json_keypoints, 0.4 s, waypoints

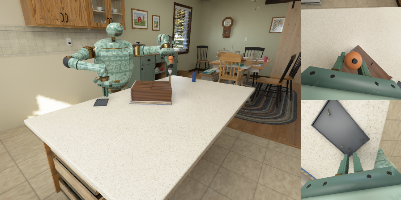R 518 -154 801, 0 0 -100, -71 -70 0, 14. L 683 335 1051, 52 8 -85, 16 -99 0, 35. Base. Camera 1854 -268 1240, -88 33 -35, 35 94 0
{"right": {"points": [518.0, -154.1, 921.0, 529.9, -142.3, 800.9, 505.5, -166.5, 801.1]}, "left": {"points": [620.4, 324.7, 1152.3, 687.8, 307.4, 1050.7, 679.1, 361.7, 1050.6]}, "base": [0.0, 0.0, 0.000]}

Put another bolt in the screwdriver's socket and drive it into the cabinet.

{"right": {"points": [518.7, -153.9, 920.5, 530.5, -142.1, 800.4, 506.1, -166.3, 800.5]}, "left": {"points": [622.2, 325.1, 1146.0, 686.3, 325.6, 1044.0, 683.1, 345.3, 1044.1]}, "base": [0.0, -0.1, 0.000]}
